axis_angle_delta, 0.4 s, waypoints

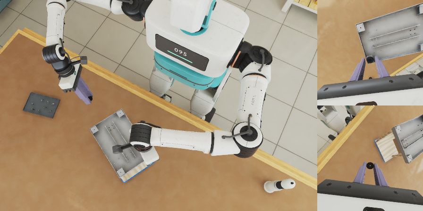R 392 -291 120, 12 40 -91, 86 42 29, 28. L 482 52 173, 1 5 -100, -55 -83 -4, 38. Base. Camera 624 176 1220, -30 -16 -94, -49 87 0

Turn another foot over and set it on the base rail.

right position: 4.0 5.7 9.1; rotation: 0.95 -0.21 0.24 26.4; gripper: 2.5
left position: -0.3 -1.6 5.5; rotation: -0.85 -0.15 -0.50 10.2; gripper: 4.2
